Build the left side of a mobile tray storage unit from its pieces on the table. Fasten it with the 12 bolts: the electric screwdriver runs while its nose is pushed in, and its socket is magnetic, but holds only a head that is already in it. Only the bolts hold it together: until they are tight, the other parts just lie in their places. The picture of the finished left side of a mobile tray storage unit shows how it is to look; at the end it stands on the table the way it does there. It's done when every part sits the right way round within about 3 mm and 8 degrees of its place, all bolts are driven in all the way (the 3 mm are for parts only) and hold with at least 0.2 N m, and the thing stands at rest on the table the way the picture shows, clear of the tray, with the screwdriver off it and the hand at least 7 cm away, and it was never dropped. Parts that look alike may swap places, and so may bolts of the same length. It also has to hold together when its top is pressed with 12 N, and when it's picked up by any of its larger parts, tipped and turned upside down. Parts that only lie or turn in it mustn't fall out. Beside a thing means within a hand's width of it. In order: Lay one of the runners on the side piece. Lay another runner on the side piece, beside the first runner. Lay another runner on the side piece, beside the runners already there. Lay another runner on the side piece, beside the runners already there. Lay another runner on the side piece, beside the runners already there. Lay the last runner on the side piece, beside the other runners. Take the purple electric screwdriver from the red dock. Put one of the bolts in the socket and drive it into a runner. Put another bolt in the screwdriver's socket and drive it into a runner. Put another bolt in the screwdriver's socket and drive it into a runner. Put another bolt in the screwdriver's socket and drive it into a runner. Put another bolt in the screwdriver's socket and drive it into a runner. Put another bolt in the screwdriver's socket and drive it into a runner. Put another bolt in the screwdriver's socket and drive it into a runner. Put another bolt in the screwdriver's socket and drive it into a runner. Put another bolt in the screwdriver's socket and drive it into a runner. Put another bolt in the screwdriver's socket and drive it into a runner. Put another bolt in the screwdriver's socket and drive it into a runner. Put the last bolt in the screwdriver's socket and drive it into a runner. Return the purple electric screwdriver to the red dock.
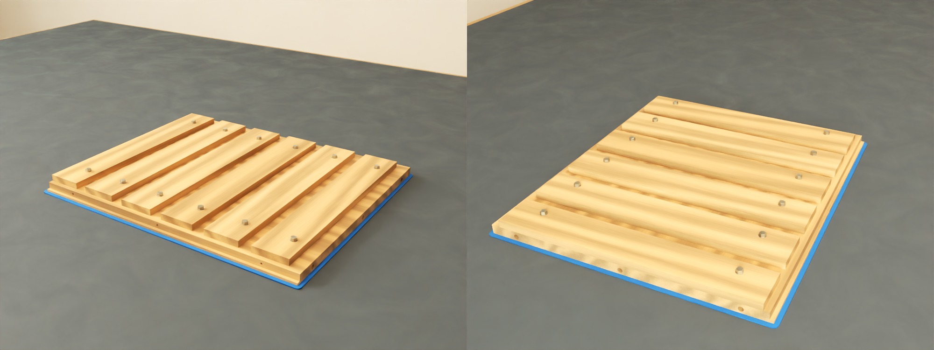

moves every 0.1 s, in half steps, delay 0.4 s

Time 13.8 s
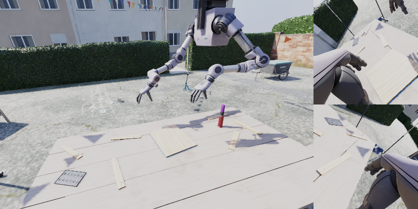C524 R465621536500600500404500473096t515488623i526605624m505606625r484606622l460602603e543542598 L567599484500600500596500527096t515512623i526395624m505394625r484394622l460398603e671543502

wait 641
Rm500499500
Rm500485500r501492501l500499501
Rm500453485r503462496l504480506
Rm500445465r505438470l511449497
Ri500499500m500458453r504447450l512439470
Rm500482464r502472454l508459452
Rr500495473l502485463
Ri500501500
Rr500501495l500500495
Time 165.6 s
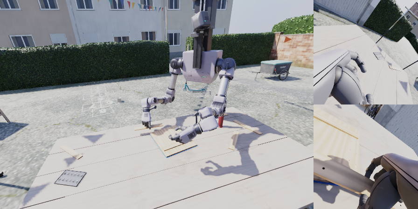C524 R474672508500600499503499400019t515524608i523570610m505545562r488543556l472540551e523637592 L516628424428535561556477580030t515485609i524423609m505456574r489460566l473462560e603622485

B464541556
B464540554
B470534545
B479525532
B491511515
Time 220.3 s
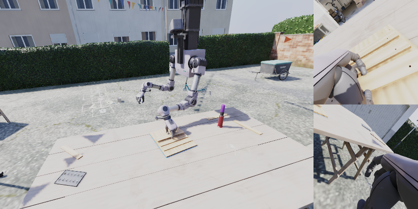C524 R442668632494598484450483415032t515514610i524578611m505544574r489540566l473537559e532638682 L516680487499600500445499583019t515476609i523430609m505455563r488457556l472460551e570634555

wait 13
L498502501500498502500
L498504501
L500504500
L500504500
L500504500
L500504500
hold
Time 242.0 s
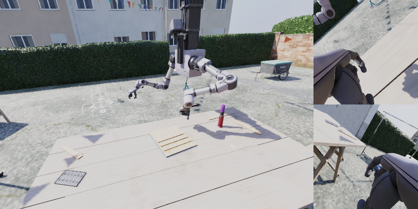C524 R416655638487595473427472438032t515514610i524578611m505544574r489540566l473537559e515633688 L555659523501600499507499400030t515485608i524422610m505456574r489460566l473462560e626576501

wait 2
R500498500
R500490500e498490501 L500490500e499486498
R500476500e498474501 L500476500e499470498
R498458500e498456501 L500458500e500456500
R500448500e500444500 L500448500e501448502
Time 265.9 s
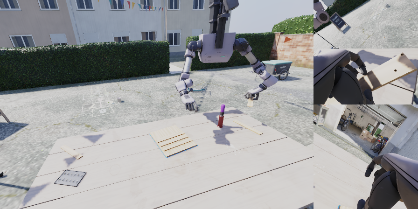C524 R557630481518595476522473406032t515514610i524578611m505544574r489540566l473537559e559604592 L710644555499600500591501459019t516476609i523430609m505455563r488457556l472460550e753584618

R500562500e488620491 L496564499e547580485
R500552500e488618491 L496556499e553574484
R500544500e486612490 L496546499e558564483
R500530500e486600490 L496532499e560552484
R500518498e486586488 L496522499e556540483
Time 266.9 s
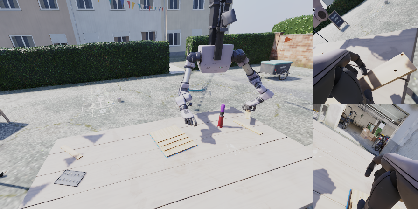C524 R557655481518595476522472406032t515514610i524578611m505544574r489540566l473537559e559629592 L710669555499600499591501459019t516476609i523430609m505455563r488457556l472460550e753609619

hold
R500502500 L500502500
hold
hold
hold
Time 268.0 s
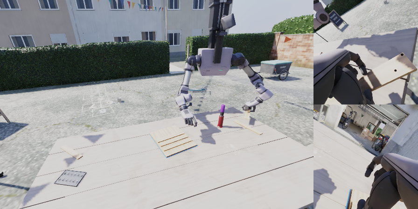C524 R558655481519595477522473406031t515515609i524577610m505544574r489540566l473537559e558632591 L709669555499600500592501460019t516476609i523430609m505455563r488457556l472460550e755610617

R556488491504490468500 L436470427510452533500
R562486490503488462500 L434470424514450536500
R570486490504488458500 L435470422515450541500t502485495
R576484492505488456500 L435470422516452543500
R577484490503486455500 L436472425518454544500
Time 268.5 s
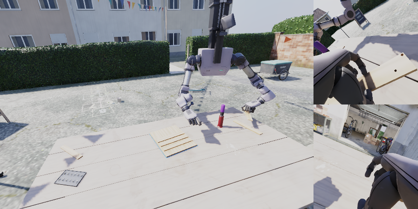C524 R569652479540590480522470407031t515515609i524577610m505544574r489540566l473537559e559632589 L697663542479598503597522490019t516476608i523430609m505455563r488457556l472460550e752614612

R577484490503486455500 L434474424520458544500
R577484490505488456500 L432476424522460546500
R579484488505488456500 L431476421523462549500
R579486488505488456500 L429476419525464549500
R577486490505488456500 L429476421525468549500
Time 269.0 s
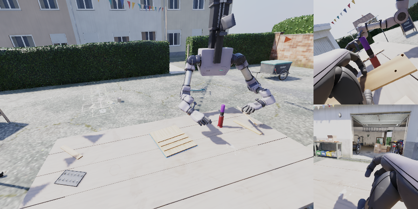C524 R592647477575565490519464409031t515515609i524577610m505544574r489540566l473537559e563631583 L676654520440580503575555538019t516476609i523430609m505455563r488457556l472460550e740624605

R574488491504488458500 L430474423527470550500
R572490493503488462500 L430474425528474552500
R565492493502490467500 L429476427528476552500
R557494493502494474500 L428476425530478553500
R546496497502496482500 L428476423532482553500
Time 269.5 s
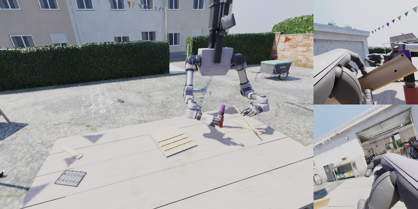C524 R611642474594535500515460409031t515515609i524577610m505544574r489540566l473537559e571628576 L658647502413550498536565567019t516476609i523430609m505455563r488457556l472460550e718634597

R537498499501496488500 L432476426529486550500
R531498499500496492500 L440478436526488545500
R523500499 L452484451521492534500
R514504501 L468490470513496522500
L485496486508496510500
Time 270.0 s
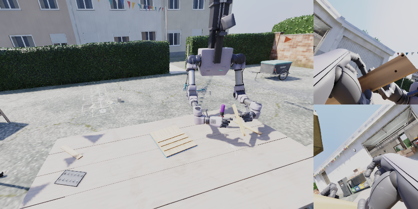C524 R626640473599513506511459410031t515515609i524577610m505544574r489540566l473537559e577626570 L638638481401504490493548587019t515476609i523430609m505455563r488457556l472460550e696636586

L493498496503498503500
R500500500
L500500500
hold
hold
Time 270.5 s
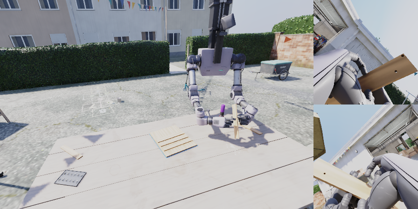C524 R629640473599512507512459410031t515515609i524577610m505544574r489540566l473537559e579625569 L632636475401491486484538591019t515476609i523430609m505455563r488457556l472460550e688635581

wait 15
R502500499
R505500497502498499500
R509502496504498499500
R514502495504496499500
R517504496
R519504497502498499500
R516506500502498500500
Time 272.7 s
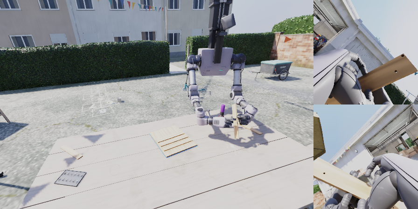C524 R629640473599512508512459409031t515515609i524577610m505544574r489540566l473537559e580625568 L632636475401491486484539591019t515476609i523430609m505455563r488457556l472460550e688635581

R514504501
R510502500
R508500500
R504500499
hold
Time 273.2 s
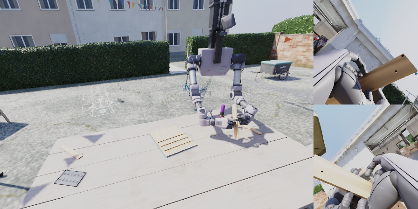C524 R634641472599511511514462409031t515515609i524577610m505544574r489540566l473537559e582623566 L632636475401491486484539591019t515476609i523430609m505455563r488457556l472460550e688635581

hold
R500500500t500501500
Rt500505500i499496500 Lt502485494
hold
hold
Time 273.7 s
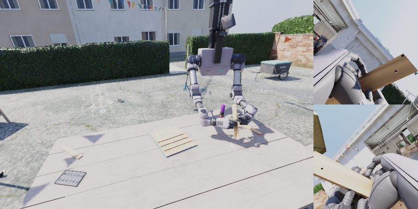C524 R635641472599511511514461409030t515515609i524577610m505544574r489540566l473537559e583623565 L632636475401491486484539591019t515476609i523430609m505455563r488457556l472460550e688635581

Rt501502499i500498499
Rt501504499i500496498m500500497r500501498l500500498
Rt501504499r500500497l500500497
Ri500497499m500500497
Rt500503500i500497500m500500497r500500497l500500498
Rm500500497r500500497l500500498
Rt500503499m500500497l500500498
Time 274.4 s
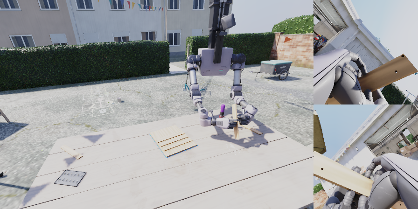C524 R635641472599511511514462409021t516521608i523572609m505544573r489540565l473537558e583623565 L632636475401491486484539591019t515476609i523430609m505455563r488457556l472460550e688635581

Rt500504499i500496499m500500497r500500497l500500498
Rm500500497l500501498
Rm500500497r500501498
Rm500501498
Rt501505499i500495498r500502499l500501499 Lt503486495i499513494
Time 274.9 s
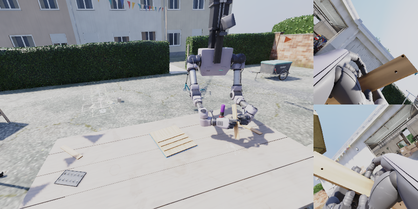C524 R635641472599511511514462409020t516523608i523571609m505544567r489540559l473537554e583623565 L632636475401491486484539591019t515476609i523430609m505455563r488457556l472460550e688635581

R500498500t501509498i499491497 Lt503488496i499512495
Rt501511497i499490496m500500499r500501499l500501499 Li499511495
Ri499490496r500501499l500501499 Lt502489496
Rl500501499 Lt501493497i499508497
Rm500500499r500500499l500501499 Lt501498499i500502499
Rr500500499 Lt500501500i500499500
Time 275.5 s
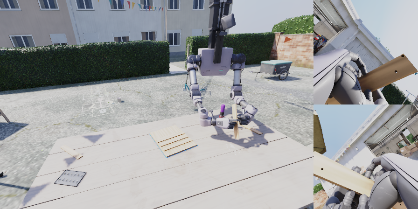C524 R635641472599511511514462409020t515523608i523570609m505545564r488542557l472539552e583623566 L632636475401491486484539591019t515476609i523430609m505455563r488457556l472460550e688635581

hold
Lt500501500i500499500
Lt500502500i500498500
Lt500504500i500496500
Lt500506500i500494501m500501504r500501503l500501503
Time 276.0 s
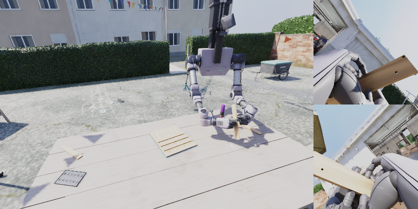C524 R635641472599511511514462409019t515524608i523570609m505545563r488543556l472540551e583623566 L632636475401491486484539591020t515477608i523429609m505455563r488457556l472460550e688635581

Lt500506500m500502507r500501505l500501504
Lm500502507r500501505l500501504
Li500499500m500500506r500501506l500501505
Rt503511497 Lm500499505r500501505
Lr500501504l500501504
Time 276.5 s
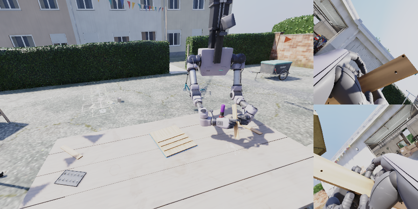C524 R635641472599511511514462409019t515524608i523570609m505545563r488543556l472540551e583623566 L632636475401491486484539591028t515483608i524423610m505456566r488458558l472460553e688635581

L504500501m500500502l500501502
L510502500r500500501
L517502504r500500501
L525504508
L535508517
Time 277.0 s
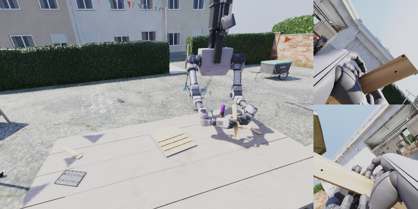C524 R635641472599511511514462409019t515524608i523570609m505545563r488543556l472540551e583623566 L632636475401491486484539591030t515485608i524422610m505456574r489460565l473462559e688635581

L546512524
L551514529
L547514528
L536512523
L523508516
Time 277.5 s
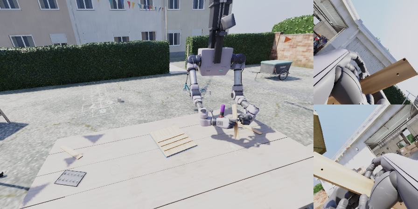C524 R635641472599511511514461409019t515524608i523570609m505545563r488543556l472540551e583623566 L639637478401492486484539591030t515485608i524422610m505457574r489460566l473462559e695636584

L513504507
hold
hold
hold
hold
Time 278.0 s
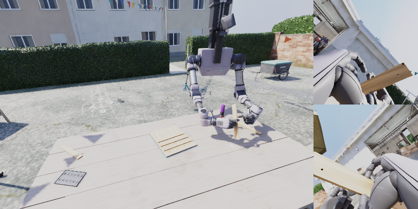C524 R635641472599511511514462409019t515524608i523570609m505545563r488543556l472540551e583623566 L648640483401492486484539591030t515485608i524422610m505457574r489460566l473462559e702636589

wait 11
Ri499490497
hold
hold
hold
hold
Ri499489496
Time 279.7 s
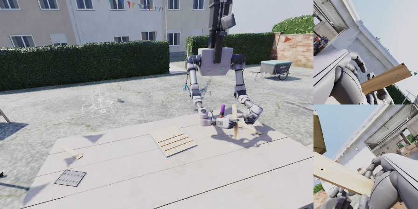C524 R635641472599511511514462409019t515524608i523570609m505545563r488543556l472540551e583623566 L649640483401491486484539591030t515485608i524422610m505457574r489460566l473462559e702636589

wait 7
R498500500 L502500500
R487500503501502504500 L506502499499500496500
R473504508500502510500 L511502497500500490500
R454510513500502516500 L514502495499498487500
R437514515499504520500 L517502496499498485500
R415518518499504529500 L524504496499498479500
R405520520500504533500 L528506495500500475500
R401522519500506533500 L533504492501500471500
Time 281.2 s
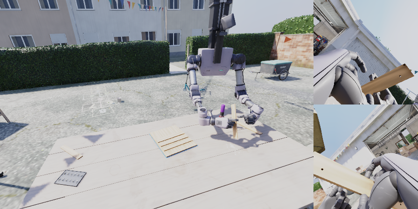C524 R630642474598518510516463409019t515524608i523570609m505545563r488543556l472540551e581625569 L651641483401497486486540591030t515485608i524422610m505457574r489460566l473462559e704636589

R396524520500506533500 L535504490500498467500
R403522519500504533500 L537508491498498465500
R403522517500504535500 L538508489499498463500
R403522517500504535500 L540508487499498463500
R405524520500506533500 L540508489499498463500
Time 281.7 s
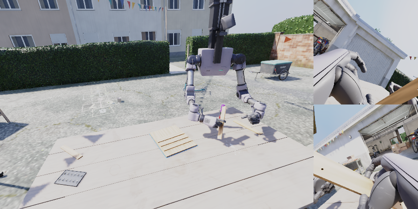C524 R605649479590544505521468408019t515524608i523570609m505545563r488543556l472540551e567629578 L658643481403520485495543590030t515485608i524422610m505457574r489460566l473462559e710635589

R402526523500506535500t503511497 L539510491499498461500
R402528523500504535500 L537508491499498461500
R403524519500504533500 L535508490499500463500
R405522518500506533500 L536510486499500463500
R406522520500506533500 L538510487499498463500
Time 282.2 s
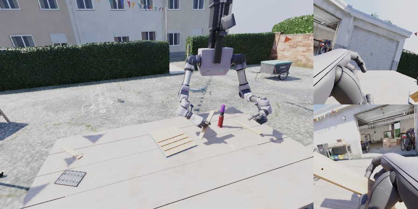C524 R579656484572569501525476406019t516524608i523570609m505545563r488543556l472540551e554629585 L669646478415551483509544590030t515485608i524422610m505457574r489460566l473462559e715633588

R406524520500504535500 L538510489499498461500
R405526520500504535500 L537512491499498461500
R405526520500506535500 L538512489499498463500
R405526518500506535500 L535510490498498465500
R407526518502506535500t501511497 L531510491500498467500
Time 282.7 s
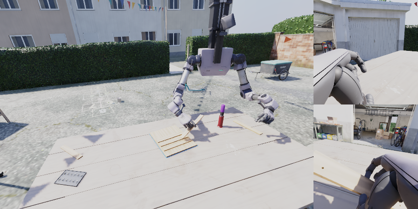C524 R553663490548588499527484405019t516523608i523570609m505545563r488543556l472540551e542626591 L680650475437576482522540589030t515485608i524422610m505457574r489460566l473462559e716632585

R405528518502506535500 L529508491499500469500
R407526518500506533500 L525508492498500473500
R420524517499504529500 L522506495499500477500
R435518515500504525500 L515506497500498484500
R452514511500502518500 L513504497499498485500
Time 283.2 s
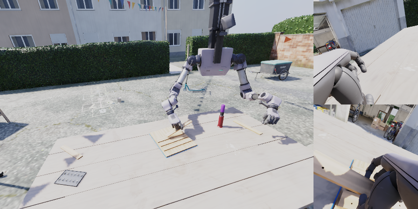C524 R527670495519598498526493404019t516524608i523570609m505545563r488543556l472540551e535623596 L690653472463591480532533589030t515485608i524422610m505457574r489460566l473462559e713632582

R472508505499502512500 L509504498500500490500
R487504503
L502500499500500498500
R500500500
hold
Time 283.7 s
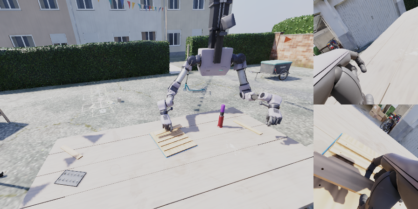C524 R512674499501600498524498403019t515524608i523570609m505545563r488543556l472540551e532621598 L694654471477595479536528589030t515485608i524422610m505457574r489460566l473462559e711632581

hold
hold
hold
hold
hold
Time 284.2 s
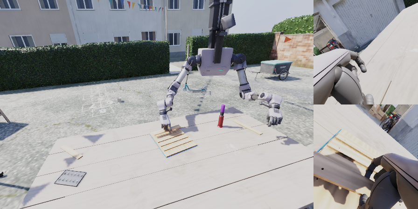C524 R511675499499600498523498403019t515524608i523570609m505545563r488543556l472540551e532621599 L695654471478595479536528589030t515485608i524422610m505457574r489460566l473462559e711632580

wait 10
Rt503511497
hold
hold
Rt500511497
R500508500
R500516502496500499500
R499522504
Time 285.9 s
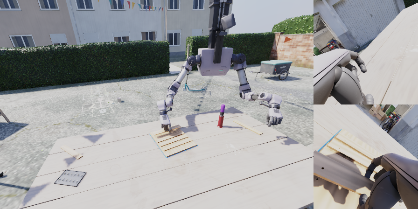C524 R511675499499600498523498403019t516523608i523570609m505545563r488543556l472540551e532621599 L695654471478595479536528589030t515485608i524422610m505457574r489460566l473462559e711632580

R499524504496498499500
R500520502496498499500
R500514500
hold
hold
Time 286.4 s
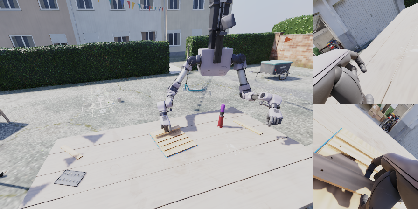C524 R511678499500600496524496403019t514524608i523570609m505545563r488543556l472540551e532622599 L695654471478595479536528589030t515485608i524422610m505457574r489460566l473462559e711632580

R500500500
hold
hold
hold
hold
hold
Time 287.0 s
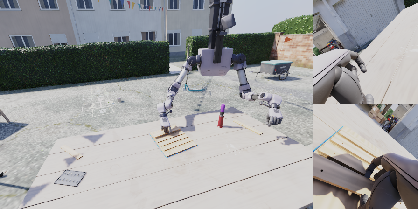C524 R511681499500600494524495403019t514524608i523570609m505545563r488543556l472540551e533622599 L695654471478595479536528589030t515485608i524422610m505457574r489460566l473462559e711632580

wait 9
R502502500500502500500
R502504500500506498500
R504506501
R502506500
R500506500
R500504500
R500504500
hold
hold
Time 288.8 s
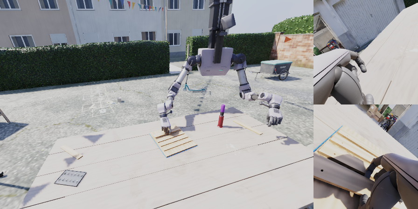C524 R511682500501600495522495403019t514524608i523570609m505545563r488543556l472540551e534623599 L695654471478595479536528589030t515485608i524422610m505457574r489460566l473462559e711632580

hold
hold
hold
hold
hold
hold
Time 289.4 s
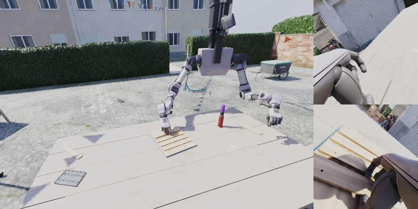C524 R511683500501600495522495403019t514524608i523570609m505545563r488543556l472540551e534623599 L695654471478595479536528589030t515485608i524422610m505457574r489460566l473462559e711632580

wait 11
Rt501507498i499493498
Rt500502500i500498500
Rt500499500i500501500
hold
Rt500499499
Rt500499500i500501500
Rt500497501i500502500
Rt500497501i500503500
Rt500498500i500502500
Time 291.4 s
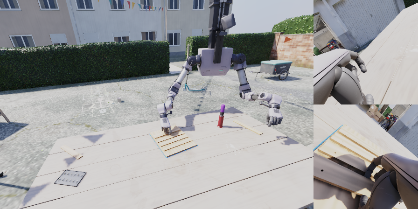C524 R511683500501600495522495403022t514522608i523572610m505545563r488543556l472540551e534623599 L695654471478595479536528589030t515485608i524422610m505457574r489460566l473462559e711632580

hold
R500500500498500500500
R500498500493498496500
R498496500489494493500
R498494501487492493500t501500500m500499505r500498504l500498503
R496494499487494493500m500498507r500499505l500499504
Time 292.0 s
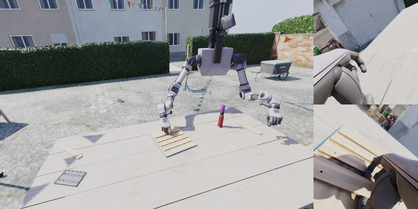C524 R511682499501600494522494403026t514519609i523575610m505545563r488543556l472540551e534623599 L695654471478595479536528589030t515485608i524422610m505457574r489460566l473462559e711632580

R498496500m500499509r500499505l500499504
R500498500497500497500t501500500m500500506r500499506l500499505 L500500500
Rm500501504
R500500500r500499504l500499503
hold
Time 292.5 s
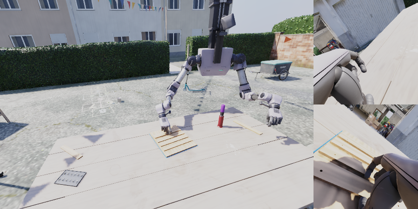C524 R511681499507599485526484405025t515519609i523575610m505543570r488542560l473539555e530621602 L695654471478595479536528589030t515485608i524422610m505457574r489460566l473462559e711632580

Rm500500501
Rl500500501
hold
hold
hold
hold
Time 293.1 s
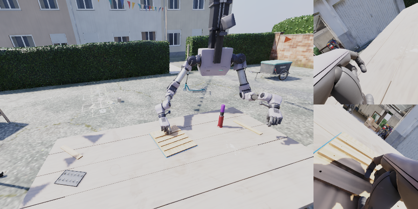C524 R511681499507599485525483405026t515519609i523575610m505543574r489540566l473538560e530621602 L695654471478595479536528589030t515485608i524422610m505457574r489460566l473462559e711632580

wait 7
R502502499
R503502497
hold
hold
hold
R502498499
hold
R500500498
R500500498
R500500498
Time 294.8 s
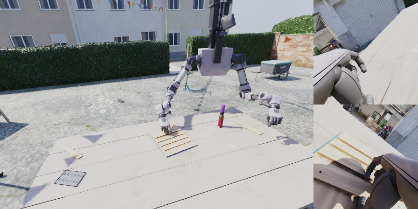C524 R511681499507599485525483405026t515519609i523575610m505543574r489540566l473538560e531621602 L695654471478595479536528589030t515485608i524422610m505457574r489460566l473462559e711632580

R503500497
hold
R503500497
hold
R500500498
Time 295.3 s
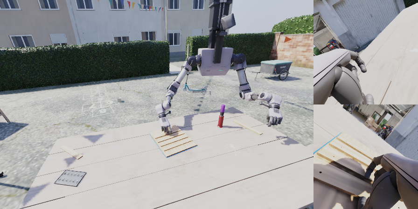C524 R512681498507599485525483405026t515519609i523575610m505543574r489540566l473538560e531621601 L695654471478595479536528589030t515485608i524422610m505457574r489460566l473462559e711632580

R500500498t500499500
R500498498t500495501i500504501
R500498502
R497496503
R498494501t500499500
R500490500
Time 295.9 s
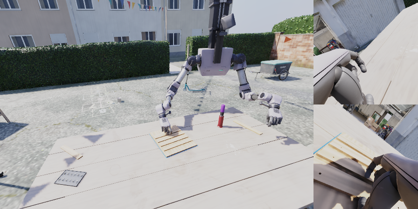C524 R512681498507599485525483405027t515518609i523575610m505543574r489540566l473538560e531622600 L694654471478595479536528589030t515485608i524422610m505457574r489460566l473462559e711632580

R502490500t500501500
R503490503
R503490503
R503490503
R503490503
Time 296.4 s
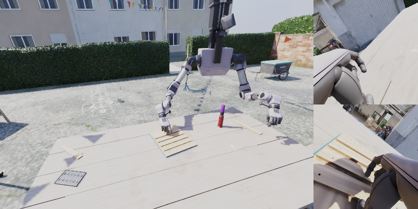C524 R512679498507599484525483405032t515514609i524579611m505543574r489540566l473538560e530621602 L695654471478595479536528589030t515485608i524422610m505457574r489460566l473462559e711632580

R505490503
R506490501
R506490501
R505490503
R505490505
